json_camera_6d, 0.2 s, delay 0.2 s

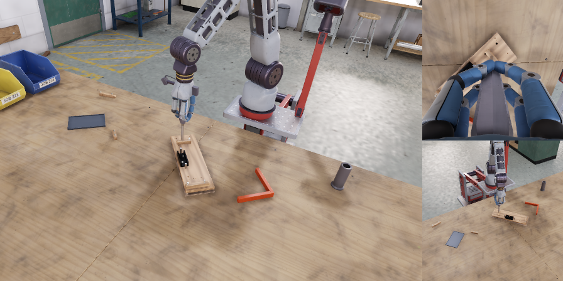R -103 -91 1133, -8 79 61, 42 -53 74, 0, tips 21 -2 144, 18 7 145, -18 3 145, -18 -7 145. Base. Camera 764, 9 -80 -59
{"arm": {"position": [-0.103, -0.091, 1.133], "rotation": [-0.905, -0.315, 0.286, 0.418, -0.531, 0.737], "gripper": 0.000, "thumb": [0.021, -0.002, 0.144], "index": [0.018, 0.007, 0.145], "middle": [-0.018, 0.003, 0.145], "ring": [-0.018, -0.007, 0.145]}, "base": [0.000, 0.000, 0.000]}

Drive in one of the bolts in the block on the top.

{"arm": {"position": [-0.103, -0.088, 1.136], "rotation": [-0.906, -0.311, 0.288, 0.417, -0.530, 0.739], "gripper": 0.000, "thumb": [0.018, 0.020, 0.129], "index": [0.018, -0.027, 0.121], "middle": [-0.018, -0.030, 0.119], "ring": [-0.018, 0.027, 0.121]}, "base": [0.000, 0.000, 0.000]}
